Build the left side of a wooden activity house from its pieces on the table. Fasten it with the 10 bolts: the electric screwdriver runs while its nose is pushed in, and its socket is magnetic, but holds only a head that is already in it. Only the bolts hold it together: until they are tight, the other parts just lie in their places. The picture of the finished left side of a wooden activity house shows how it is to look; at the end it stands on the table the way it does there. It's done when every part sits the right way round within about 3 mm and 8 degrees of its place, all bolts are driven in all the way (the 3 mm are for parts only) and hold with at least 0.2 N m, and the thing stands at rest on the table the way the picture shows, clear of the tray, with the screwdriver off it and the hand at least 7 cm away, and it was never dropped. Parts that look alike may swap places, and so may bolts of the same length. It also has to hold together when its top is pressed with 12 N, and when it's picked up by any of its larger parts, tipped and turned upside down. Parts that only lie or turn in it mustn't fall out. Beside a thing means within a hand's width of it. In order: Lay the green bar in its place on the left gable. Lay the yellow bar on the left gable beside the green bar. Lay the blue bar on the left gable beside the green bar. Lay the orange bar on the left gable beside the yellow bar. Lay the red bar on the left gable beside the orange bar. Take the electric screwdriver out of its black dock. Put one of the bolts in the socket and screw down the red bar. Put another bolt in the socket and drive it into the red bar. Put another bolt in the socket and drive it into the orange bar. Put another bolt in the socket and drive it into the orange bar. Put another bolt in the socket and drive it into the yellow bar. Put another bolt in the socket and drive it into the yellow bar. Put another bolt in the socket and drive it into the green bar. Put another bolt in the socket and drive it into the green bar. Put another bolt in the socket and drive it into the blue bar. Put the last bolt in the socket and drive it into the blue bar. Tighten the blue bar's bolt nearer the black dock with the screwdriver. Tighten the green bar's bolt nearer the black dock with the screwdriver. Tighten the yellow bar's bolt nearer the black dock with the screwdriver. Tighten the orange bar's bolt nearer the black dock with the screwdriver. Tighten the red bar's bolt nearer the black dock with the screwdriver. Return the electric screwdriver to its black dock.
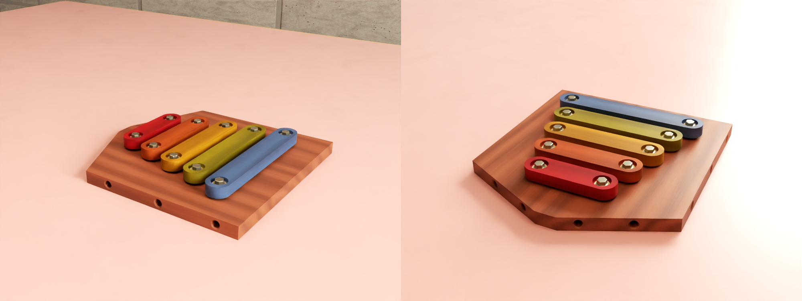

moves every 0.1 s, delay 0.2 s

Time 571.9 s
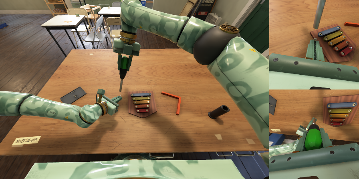C552 R483574337480593470596525515034e549528306 L475615322549550571582500443002e384555282

R500508493
R500507495
R499506496 L500499499
R499505497
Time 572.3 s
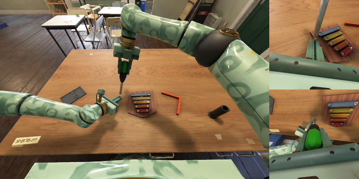C552 R483577334480593470596525515034e552530307 L475615322549550571582500443002e384555282

R499505497
R499505497
R499506497
R499506497
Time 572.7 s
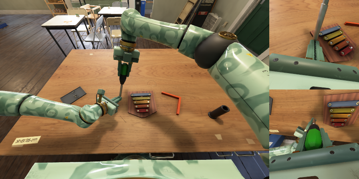C552 R482580333480593470596526515034e552532307 L475616322549551571582499443002e384555282

R499505497
R499505497
hold
hold
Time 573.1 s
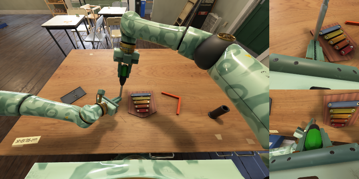C552 R482582333480593470596525515034e552532307 L475616322549552570582499443002e384555282

R499501498
R500500499
R500497500
R501497500
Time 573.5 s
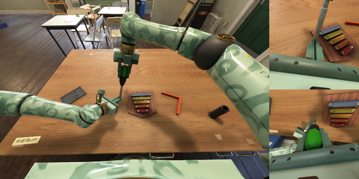C552 R482582332480593470596525515034e552533307 L475616322549551570582499443002e384555282

R500497500
R500498499
R500498499
hold
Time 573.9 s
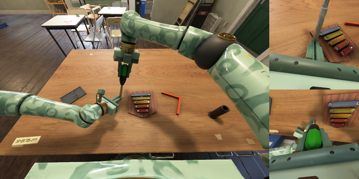C552 R482581333480593470596525515034e552532307 L475616322549551571582499443002e384555282

hold
hold
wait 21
L500499500501500500515
L500499500501500500510
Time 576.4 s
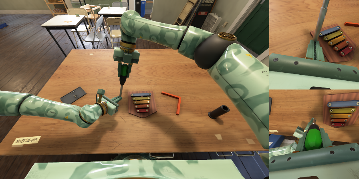C552 R482581333480593470596525515034e552532307 L475615322549550571582499443002e384555282

hold
L500500499
hold
hold
hold
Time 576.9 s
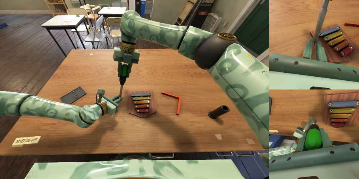C552 R482581333480593470596525515034e552532307 L475615322549550571582500443012e384555281

hold
R500497500
R501494501
R503489502 L499498498
R505483504501500500500 L496497494
R511482504502500499500 L492494488499499500500
R520487500504500497500 L487492482498499498500
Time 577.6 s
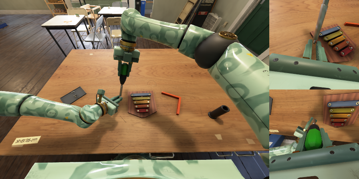C552 R483579333480593470596526515034e552531307 L475615322549550571582500443012e383555281

R532494496507500495500 L483491482494495494496
R543502493510500494500 L480494487488489488500
R550505492511500493500 L478497495480483482500
R552507491512500492500 L476501502474477476500
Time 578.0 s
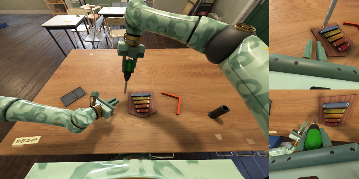C552 R491575334484596476596521516034e560527307 L470613316549551571584495446012e378554276

R549507491511500492500 L476502506471472472500
R543506491510500493500 L475503507470470472500e488491484
R534506493507500494500 L475503507471468473500
R521507496504500496500 L475502507472467475500
